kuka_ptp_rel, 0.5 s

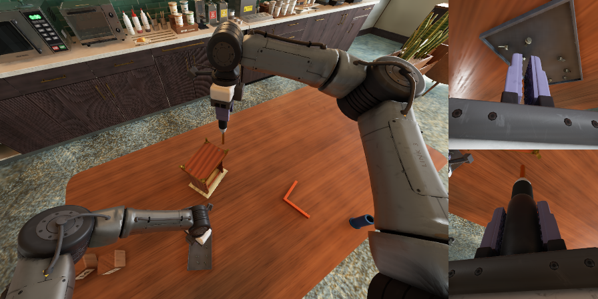R joints 108 39 -93 92 105 -97 7, 549 -201 456, 1 1 -100, 73 -69 0, 34. L joints 82 6 -129 103 81 -65 -141, 342 36 39, -12 23 -97, -88 -47 0, 8. Torso joints 381. Base. Head -27 54. Camera 225 -33 761, 52 -27 -81, -45 -89 0

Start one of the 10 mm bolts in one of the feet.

R: GRIP(0.0)
L: PTP_REL {A1 -1.19, A2 -0.28, A3 -0.47, A4 -1.30, A5 -0.74, A6 0.47, A7 -0.29}
L: GRIP(8.8)
